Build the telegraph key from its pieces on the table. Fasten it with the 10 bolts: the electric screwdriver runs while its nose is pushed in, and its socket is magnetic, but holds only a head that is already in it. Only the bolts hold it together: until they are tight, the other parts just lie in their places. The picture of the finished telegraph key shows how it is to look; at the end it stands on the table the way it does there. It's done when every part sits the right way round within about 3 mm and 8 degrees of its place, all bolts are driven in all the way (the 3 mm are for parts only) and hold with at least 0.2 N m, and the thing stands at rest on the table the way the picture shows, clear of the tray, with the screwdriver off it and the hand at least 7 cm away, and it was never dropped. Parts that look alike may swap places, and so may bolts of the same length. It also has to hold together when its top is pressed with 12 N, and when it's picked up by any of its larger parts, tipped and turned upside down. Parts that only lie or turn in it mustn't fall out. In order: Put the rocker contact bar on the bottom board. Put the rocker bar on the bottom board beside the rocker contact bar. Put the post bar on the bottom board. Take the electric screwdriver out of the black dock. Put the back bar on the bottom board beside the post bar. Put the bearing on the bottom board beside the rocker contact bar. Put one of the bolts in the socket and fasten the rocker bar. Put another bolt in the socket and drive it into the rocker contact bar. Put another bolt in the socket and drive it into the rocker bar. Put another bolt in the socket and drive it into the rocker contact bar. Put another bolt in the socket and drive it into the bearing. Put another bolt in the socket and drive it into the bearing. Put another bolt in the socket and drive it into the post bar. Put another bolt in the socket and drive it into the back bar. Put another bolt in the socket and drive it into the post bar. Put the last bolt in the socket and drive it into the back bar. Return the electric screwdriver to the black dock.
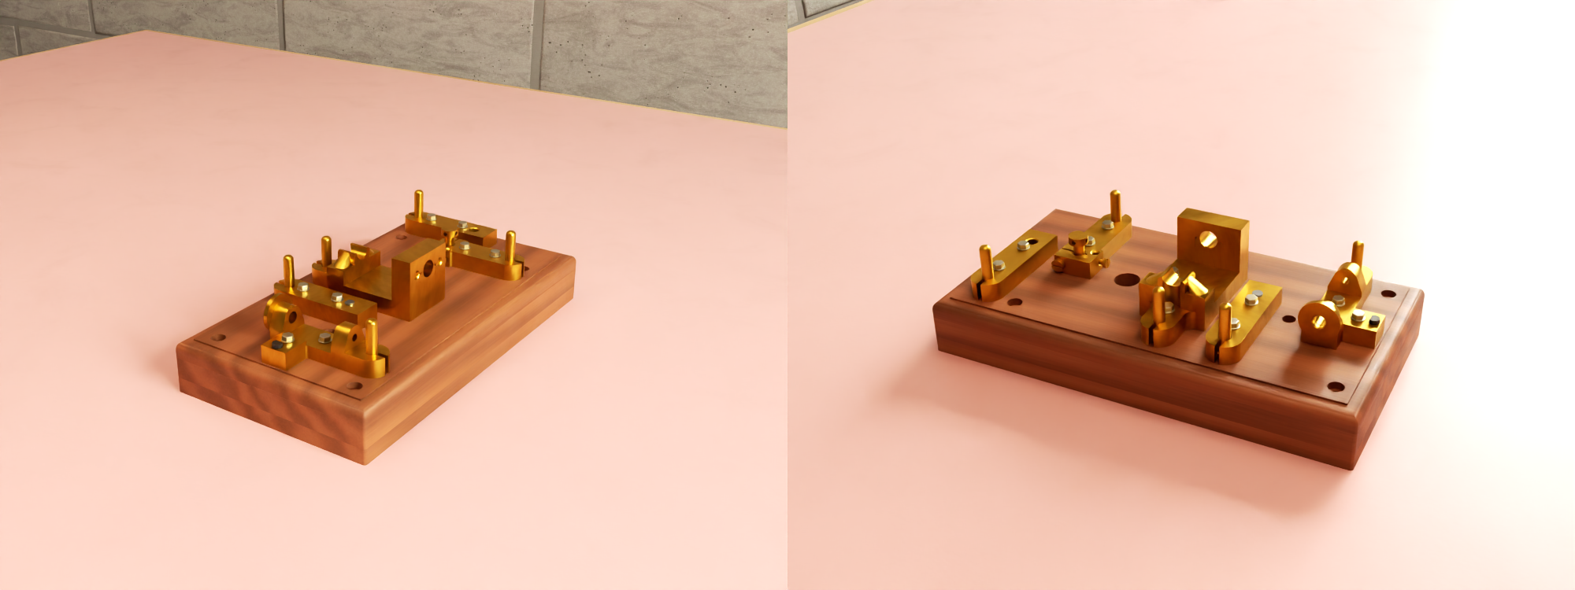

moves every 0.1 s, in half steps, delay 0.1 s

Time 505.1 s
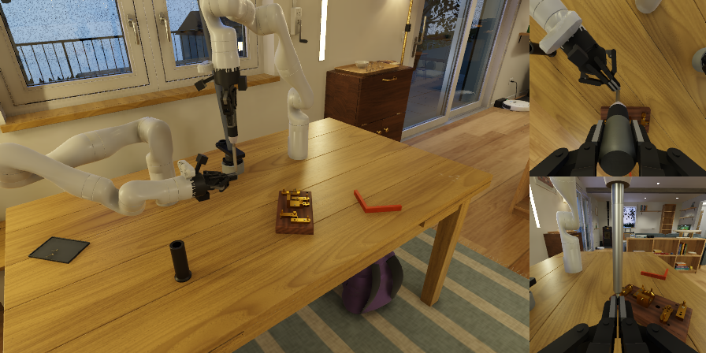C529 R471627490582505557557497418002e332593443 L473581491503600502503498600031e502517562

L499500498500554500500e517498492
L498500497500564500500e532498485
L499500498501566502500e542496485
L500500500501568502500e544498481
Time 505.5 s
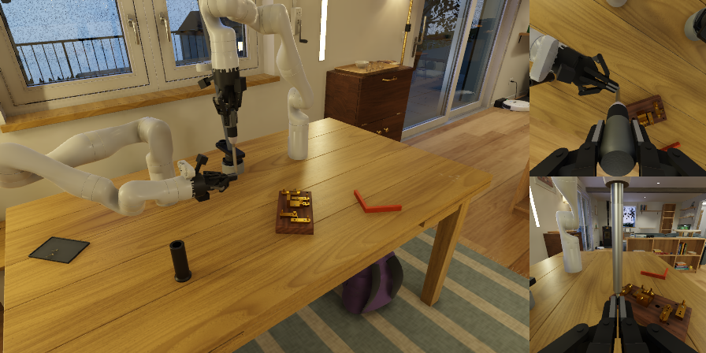C529 R471627489582505557557497418002e332593443 L473581491505600500543497590031e506517560

L500500500500568503500e545498483
L500500500500568503500e544502478
L499498498500564503500e538506478
L499496498500560503500
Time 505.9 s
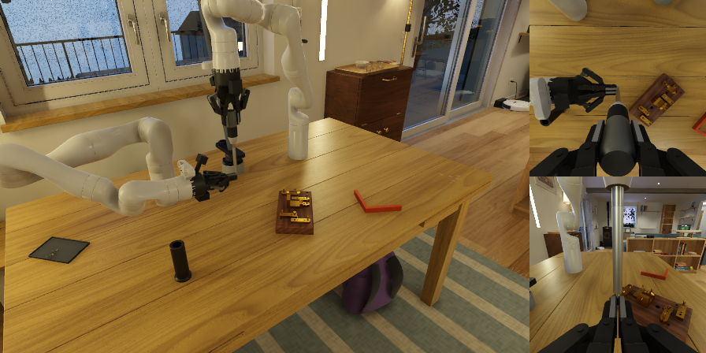C529 R471627490582505557557497418001e332593443 L474582491505600499582497558031e514517556

L499496498500550503500
L499498498
L497498500498498501500
L497498500498484501500
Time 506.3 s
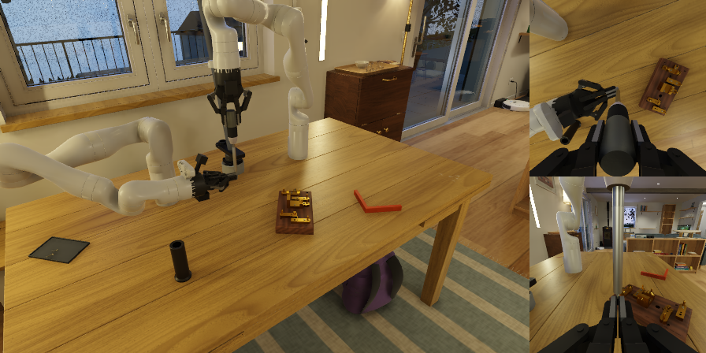C529 R471627490582505557557497418001e331593443 L474581490504600498594497534031e517518553

L499498498498482501500
L499500498500482503500
L499500498500482503500
hold
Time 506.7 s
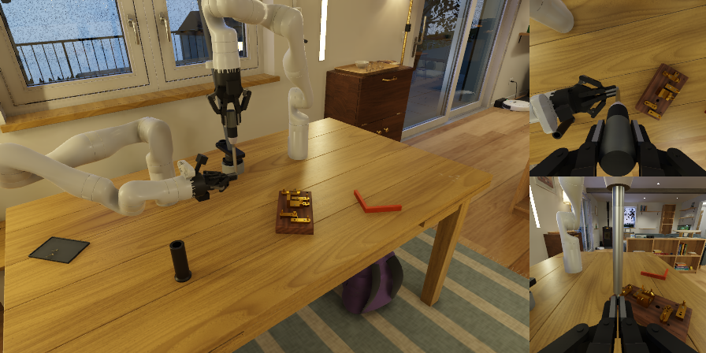C529 R471627490582505557557497418002e332593443 L474582490504600499589497546031e517519553

L497498500498496501500
hold
hold
hold
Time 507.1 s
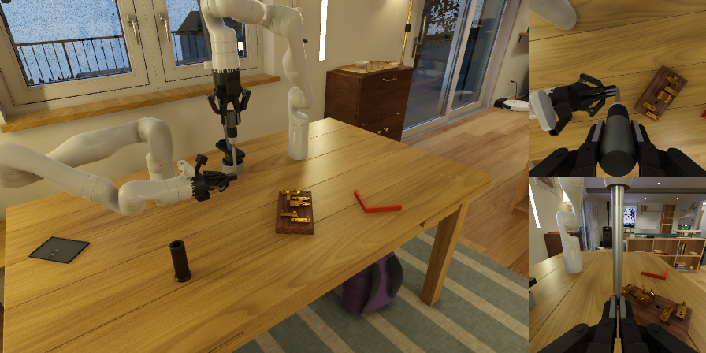C529 R471627490582505557557497418002e332593443 L474582490505600499587497549031e516519553

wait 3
R501500502500500500514
R501500502500500500504
hold
R499500498 L503498500
R495500496 L504498502
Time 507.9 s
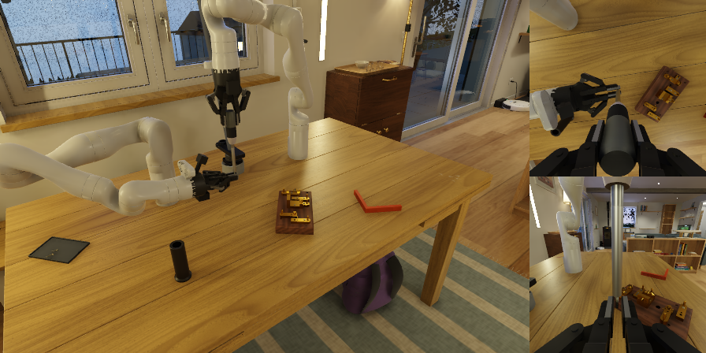C529 R471627490582505557557497418010e332593443 L473582490504600498587498549031e516518554

R488500491e493484508 L512500503
R480498488 L524500504
R466498479498500504500 L544508498
R452500474496502505500 L561516493
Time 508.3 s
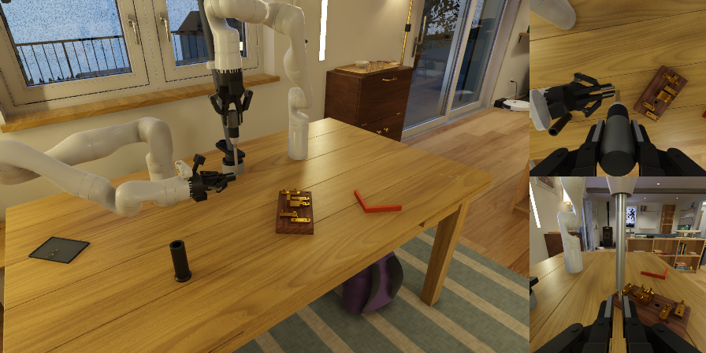C529 R469627488582505557557497418010e330590445 L476582491504600498587498549031e519517555

R434504473493504511500 L579530484
R418508473488504517500 L590538478
R407512471486506524500 L597546475
R404516474485508527500 L597546475
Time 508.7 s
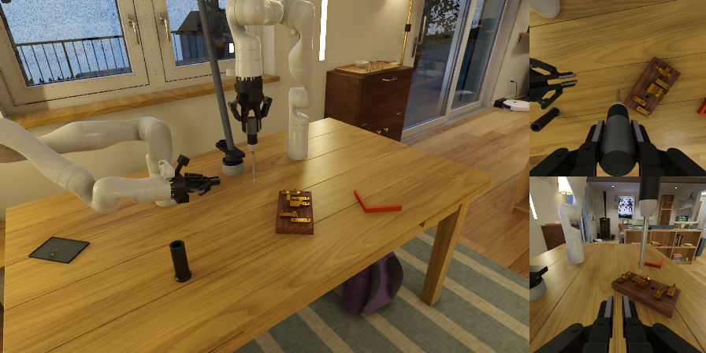C529 R455628483583515554555497416010e321577457 L492588488504600498587498549031e528514557

R401516473484508528500 L592540479
R400516472484506528500 L586538481
R396514474484506528500 L572540482
R393514477485508529500 L552544485
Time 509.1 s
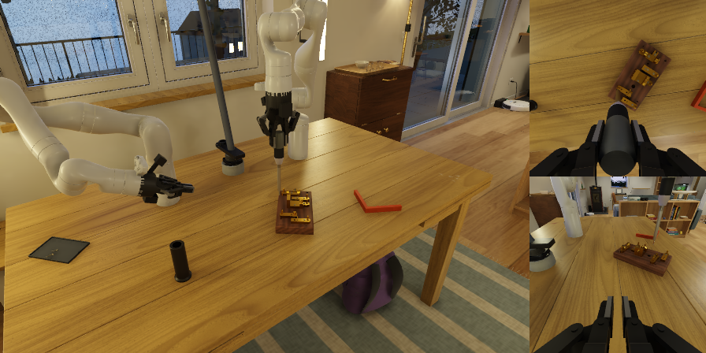C529 R434631477581537545550497413010e317555477 L512598483503600498587498549031e539514557

R394516478486508531500 L527544489
R398520476486506531500 L512542493
R401518473486506531500 L500536497
R401514470486508531500 L498530501
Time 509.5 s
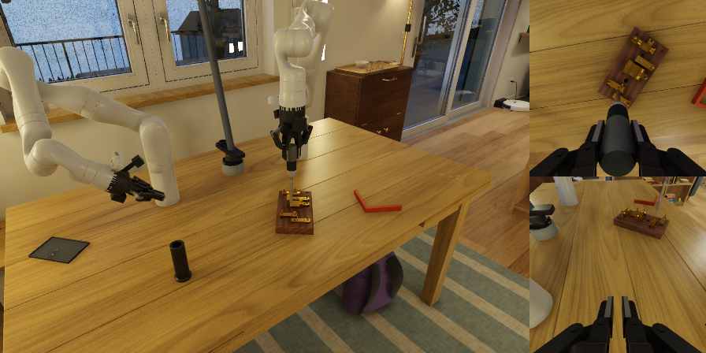C529 R412635472574558535545497411010e319539495 L519607480504600498587498549031e542516554

R398514470486508531500 L498520501
R394516471486508531500 L500510500
R393514477489508531500 L499502498
R391514481489508531500
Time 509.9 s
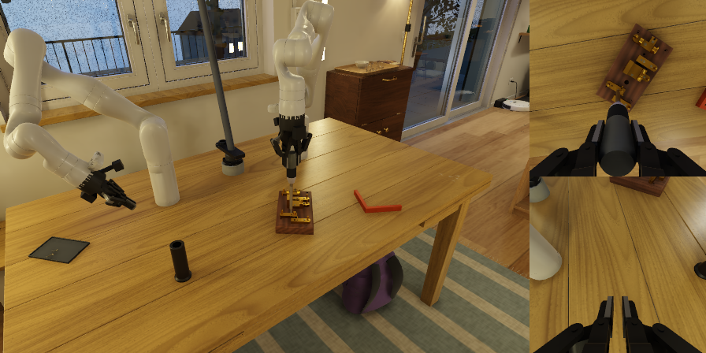C529 R391639466561576524540498408010e325529506 L519612480504600498587498549031e543516553

R393514479489508531500
R392516475490508533500
R395516473490508533500
R395516473490508533500
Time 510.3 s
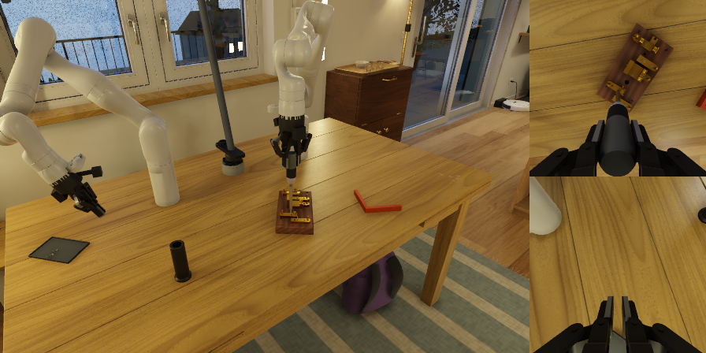C529 R368642461543589515534499406010e331522512 L519613480504600498587498549031e542516553

R394516474490508533500
R391516473490508533500
R400520476492508532500
R416522479491506530500
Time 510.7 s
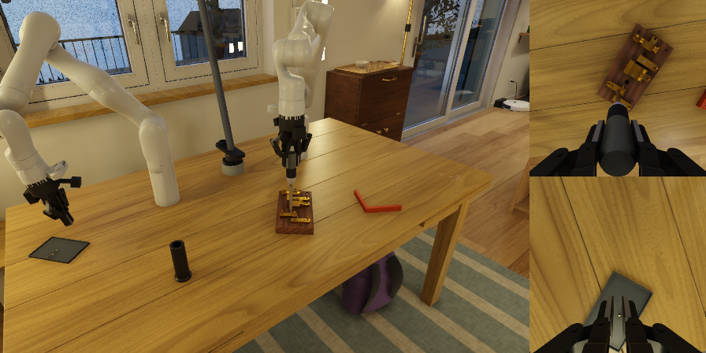C529 R345646456523597506528500404010e335519512 L519613480504600498587498549031e542516553

R439530484491504527500
R461536489493504523500
R484544492493502521500
R495550496493500518500
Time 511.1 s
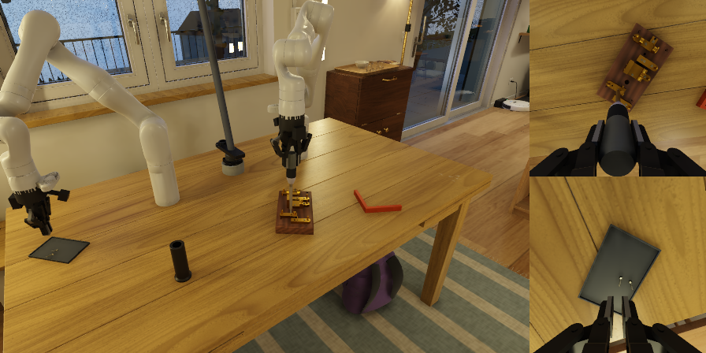C529 R330653452504600500524499403010e337518508 L519613480504600498587498549031e542516553

R502548499495500514500
R504536499496500511500
R506522498496500508500
R504510499
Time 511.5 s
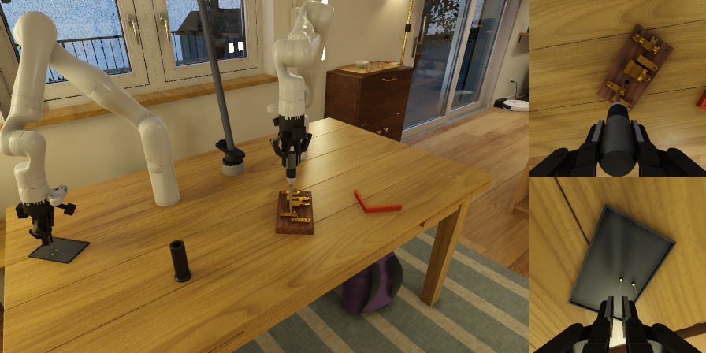C529 R329663452494600497524499403010e340518498 L519613480504600498587498549031e542516553

hold
hold
R501502502
hold
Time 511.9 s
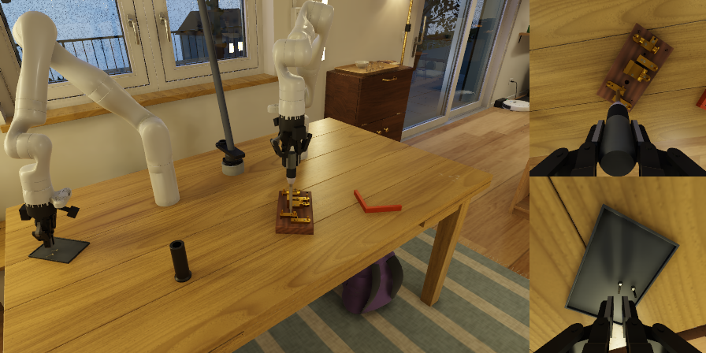C529 R330664452492600496524498403010e342517496 L519613480504600498587498549031e542516553

hold
hold
hold
hold
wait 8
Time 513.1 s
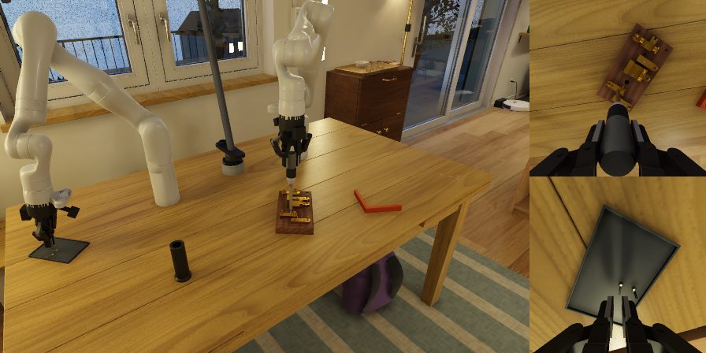C529 R330664452492600496524498403010e342517496 L519613480504600498587498549031e542516553

hold
hold
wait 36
R500504500 L500500500
R499510498 L502502499
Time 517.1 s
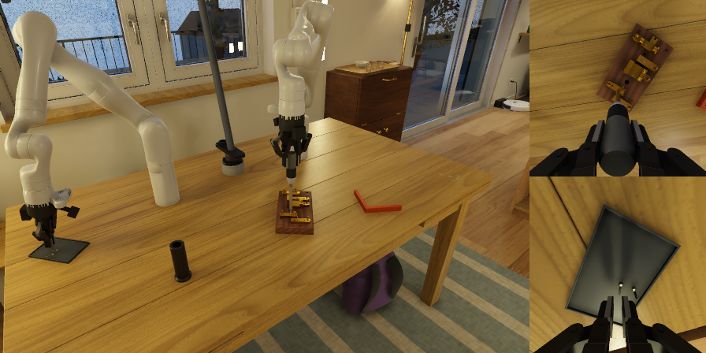C529 R330664452492600496524498403010e342517496 L519613480504600498587498549031e542516553

R499516498 L503504500
R499516498 L503504500
R500516500 L503504500
R500514500 L501504502
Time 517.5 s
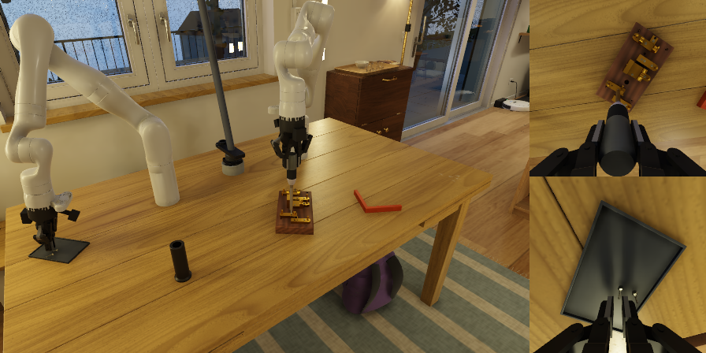C529 R329668452492600496524498403010e340519494 L519614480504600498587498549031e543517553

R500510500 L501506502
R500506500 L500504500
R500504500
hold
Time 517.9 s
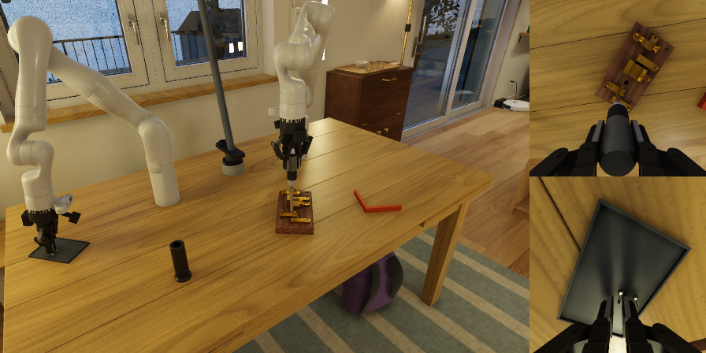C529 R329669452492600496524498403010e340520492 L519615480504600498587498549031e543517553

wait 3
R500504500500500500490
L500500500
L500504500
R500504497 L500506500
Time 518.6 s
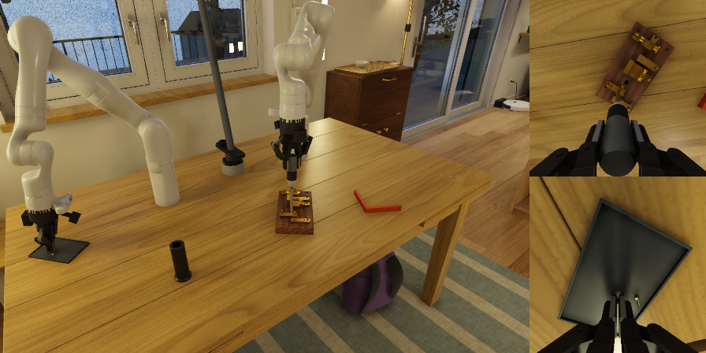C529 R329669452492600496524498403002e340520492 L519615480504600498587498549031e543517553

L499506498
L497504502
L495504506
L497502502
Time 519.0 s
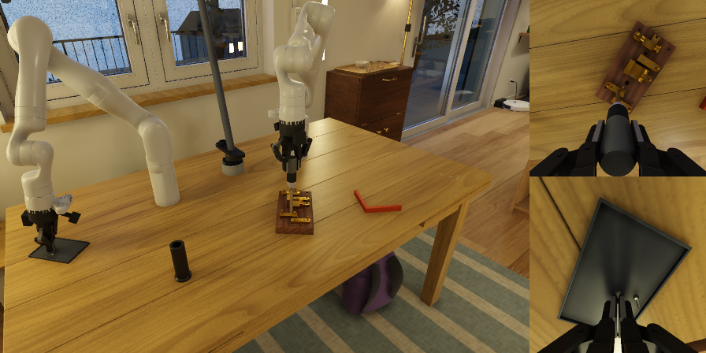C529 R329669452492600496524498403001e340520492 L519616480504600498587498549031e543517553

L501502492
L502500493
L502500506
L501498507
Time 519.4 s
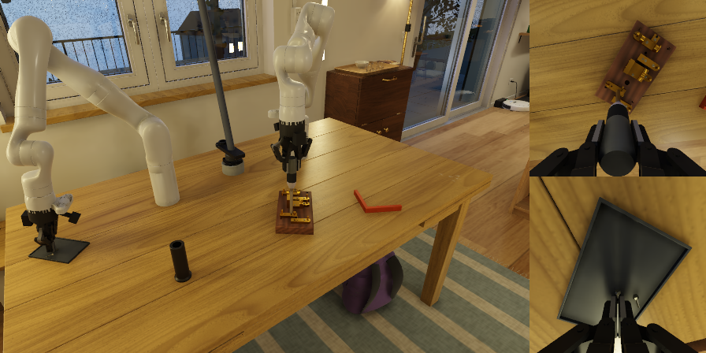C529 R329669452492600496524498403001e340520492 L519616480504600498587498549031e543518552

L496500495
L501500494
L507500502
L505500506
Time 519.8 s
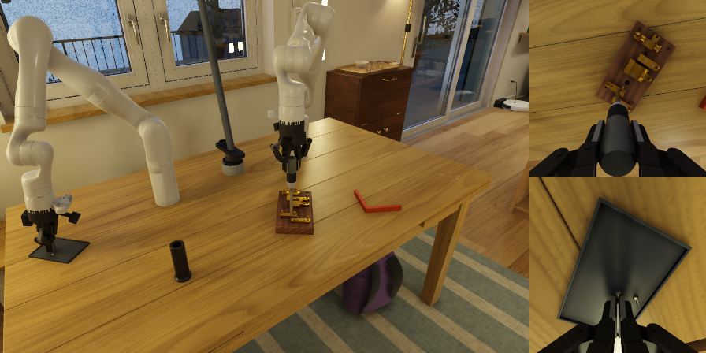C529 R329669451492600496524498403001e340520492 L519616480504600498587497549031e543518552

L494498502
L493500498
L504500495
hold
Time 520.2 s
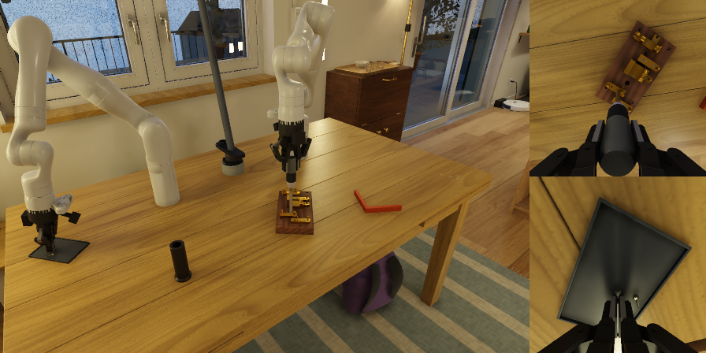C529 R329669451492600496524498403001e340520492 L519617480504600498587497549031e543517553

L503500500
L497500502
L497500502
hold
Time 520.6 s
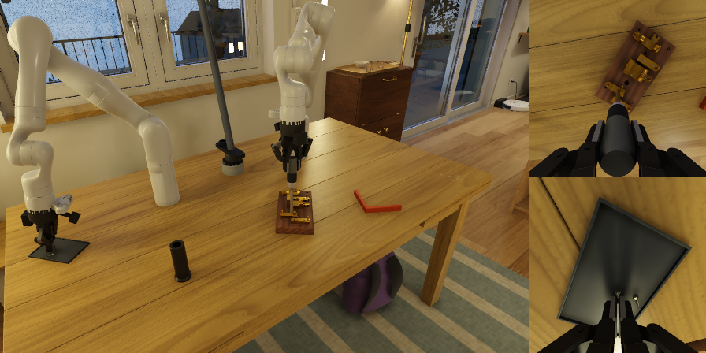C529 R329669451492600496524498403001e340520492 L519617480504600498587498549031e543517552

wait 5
R502502499 L500502500
R502498499 L500504500
R502492499 L500506500
R500480503502500496500 L500508500
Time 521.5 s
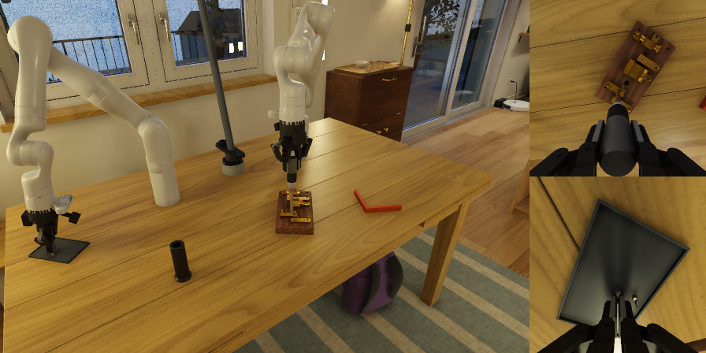C529 R329669451492600496524498403001e340520492 L519617480504600498587498549031e543517553

R502466503504498489500 L500510500
R511454504507498482500 L500510500
R529448508509498475500 L501510502
R547450512508496471500 L501510502
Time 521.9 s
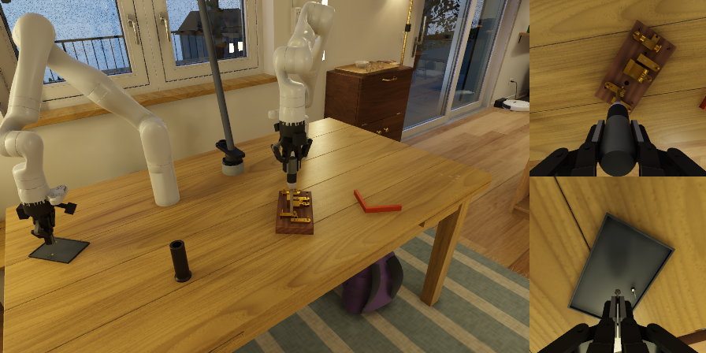C529 R331661452500600500525500403001e338519500 L519617480504600498587497549031e543517552

R572462515508494468500
R590474518508494468500e478514524 L500510500
R599480520509492470500
R600482521508492471500 L500512500
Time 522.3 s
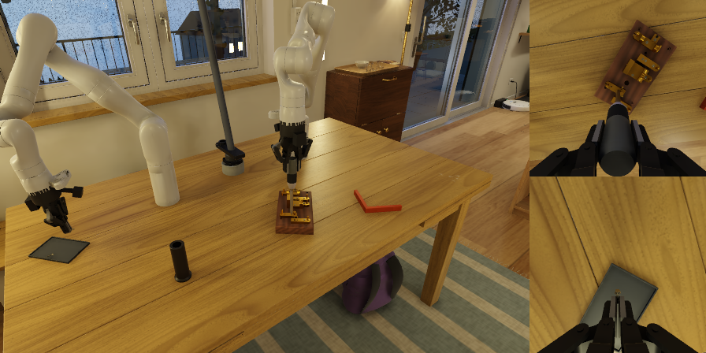C529 R347652456521598506529499404001e334520509 L519617480504600498587498549031e543517552

R606482522509492470500
R607482523509492470500
R605480525509490470500
R604480526511490471500 L501512502
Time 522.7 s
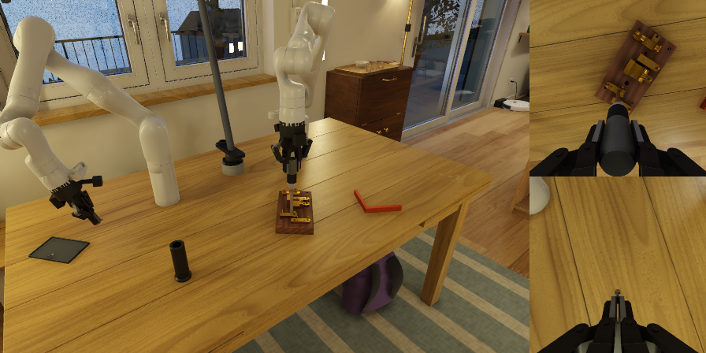C529 R369648461540591514534499406001e332522509 L519617480504600498587497549031e543518552

R604482526511492471500
R604482526511492471500
R604480526511492471500
R604478526511492471500
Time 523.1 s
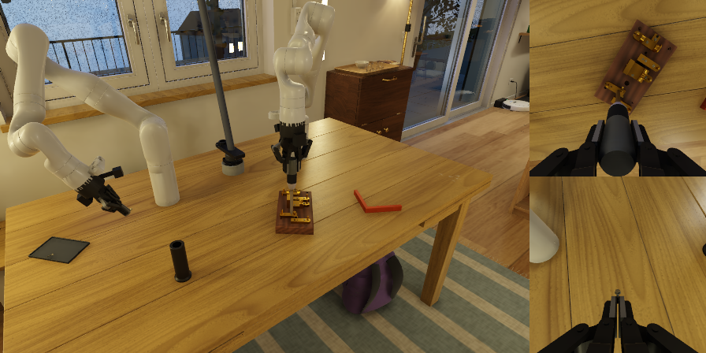C529 R391643466556580523540498408001e328527505 L519618480504600498587498549031e543517552

R605478527514490472500
R604480526514490472500
R602480527512492473500
R602480527512494473500
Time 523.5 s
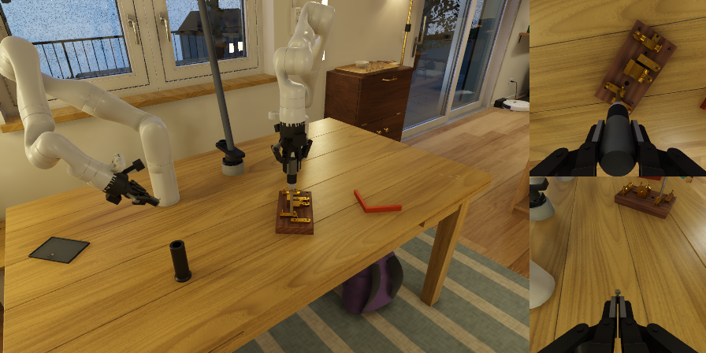C529 R413639472568565534546498411001e323534495 L519618480504600498587498549031e543517552

R605480525512492473500 L500510503
R604482523515492473500
R601482526515492473500
R598482525513492475500 L500512500
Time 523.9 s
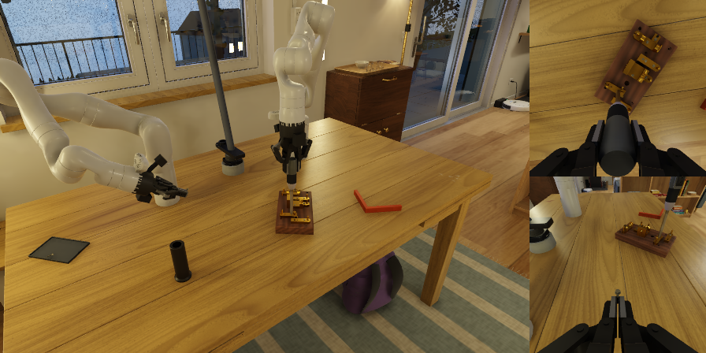C529 R435634477576547545552498414001e321546479 L519618480504600498587498549031e543517553

R598480525514494476500
R597478524514494476500
R591478523512494480500
R580482524511496484500
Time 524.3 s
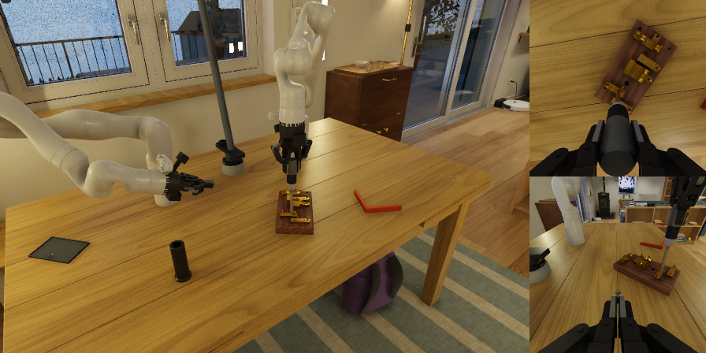C529 R455629483580528553556497417001e324564459 L519618480504600498587498549031e543517552

R565490525507498489500
R552496525502500493500
R538498519
R524500514 L500512500
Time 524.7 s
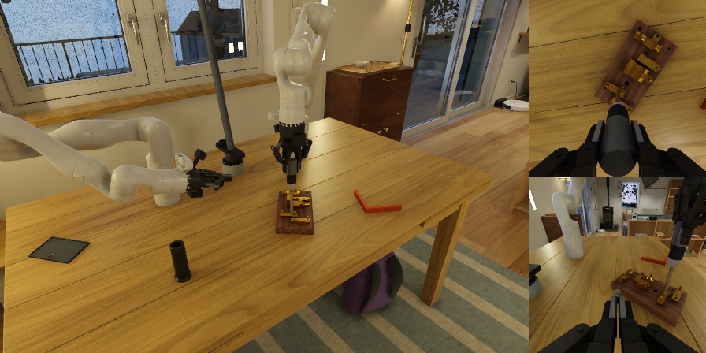C529 R468627488580521556558497419001e332574446 L519618480504600498587498549031e543517552

R512500506
R504500502
hold
hold
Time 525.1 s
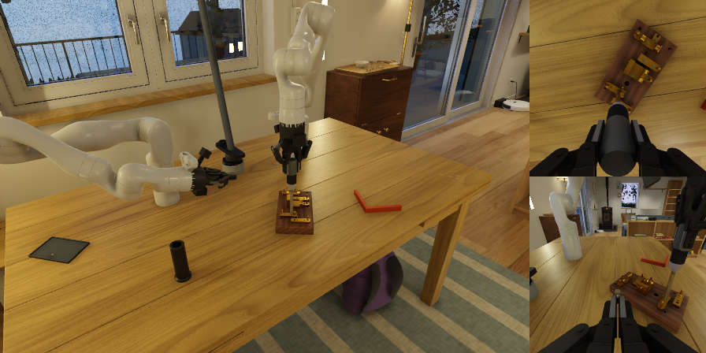C529 R471627489580521556557497418001e335576444 L519618480504600498587498549031e543517552

R500500500 L500512500
hold
hold
hold
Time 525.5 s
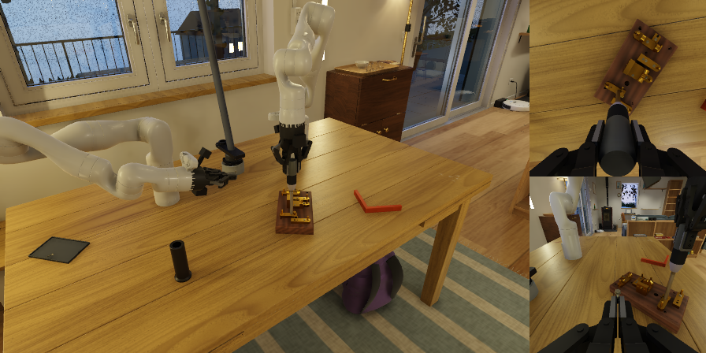C529 R471627489580521556557497418001e335576444 L519619480504600498587497549031e543518552

hold
hold
L500512500
hold
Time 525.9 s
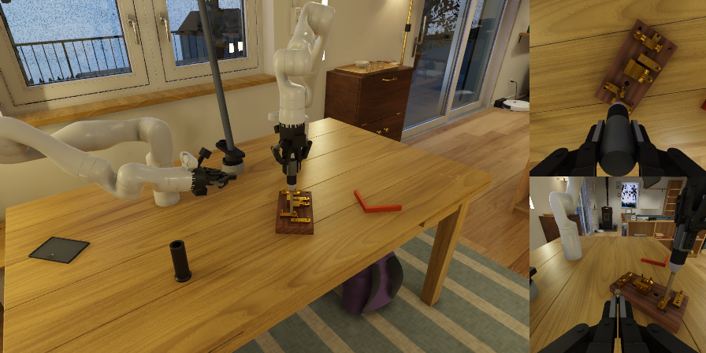C529 R471627489580521556557497418001e335576444 L519619480504600498587497549031e543518552

L503510500
L503510500
hold
hold
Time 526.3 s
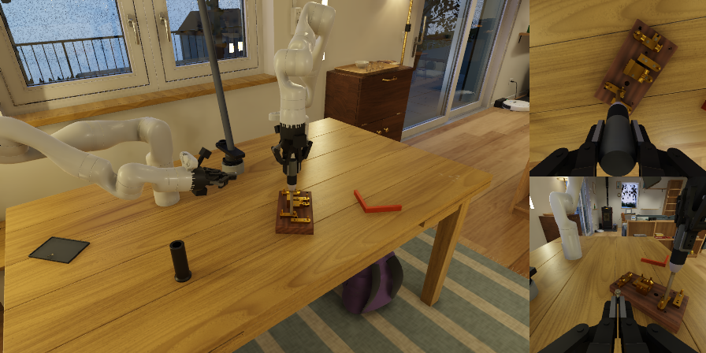C529 R471627489580521556557497418001e335575444 L520619480503600498587498549031e543518552

L500512500
hold
L498512501
hold
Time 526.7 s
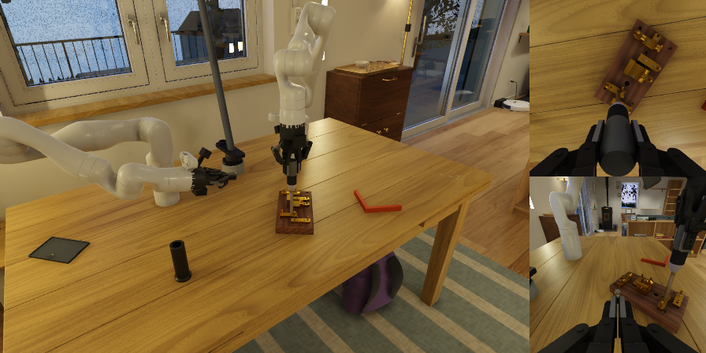C529 R471627489580521556557497418001e335575444 L519619480504600498587498549031e543518552

hold
hold
hold
hold
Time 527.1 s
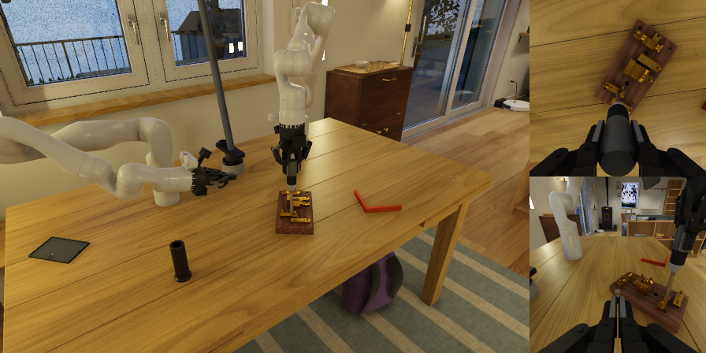C529 R471627489580521556557497418001e335576444 L519619480504600498587497549031e543518552

hold
hold
hold
hold
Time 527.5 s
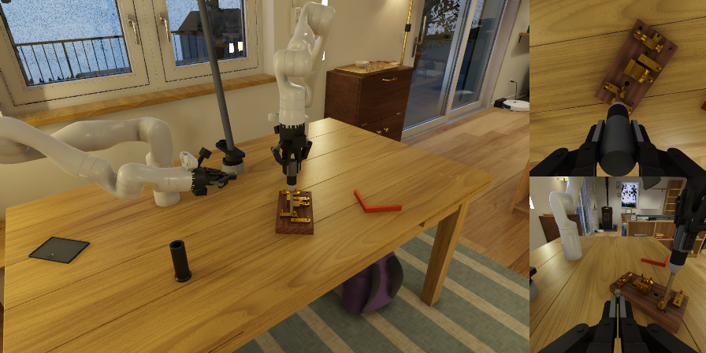C529 R471627489580521556557497418001e335576444 L519619480504600498587498549031e543518552

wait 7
L500508500
L500504500
L500498503
L500490503
L500478503
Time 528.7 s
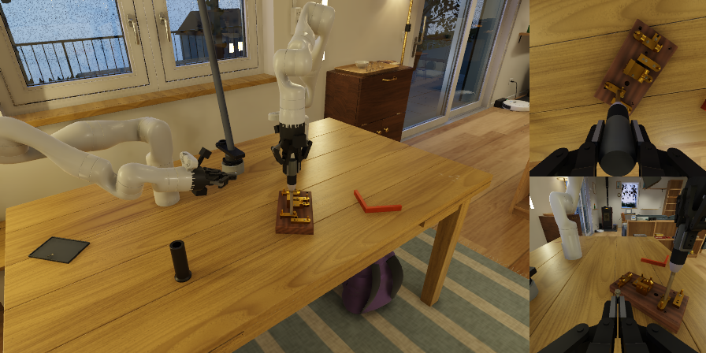C529 R471627489580521556557497418001e335576444 L519618480504600498587498549031e543517552

L497456502
L493440501500502500500
L482432503500504500500
L469428509500506500500
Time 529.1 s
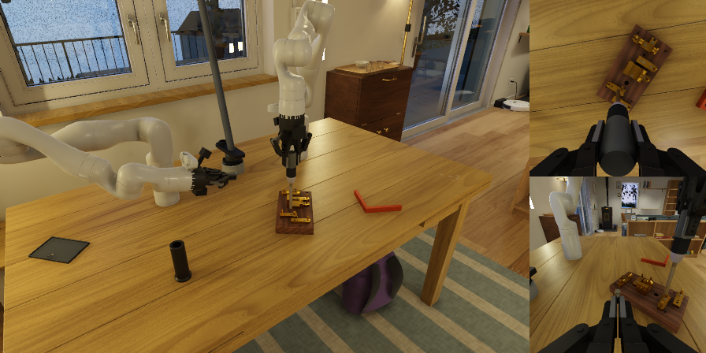C529 R471627489580521556557497418001e335576444 L519611481504600498587498549031e543516554

L448428518500508500500
L433436524500510500500
L423442532500512500500
L422438533500512500500
